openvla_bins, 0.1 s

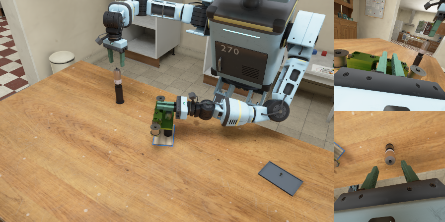R -246 -241 1312, -3 79 61, -85 -35 40, 59. L -32 -25 1183, -99 -10 -3, 3 -62 79, 13. Base. Camera 861, 3 -79 -61

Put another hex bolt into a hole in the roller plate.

128 128 128 128 128 128 137 128 127 126 127 129 127 31 128 128 128
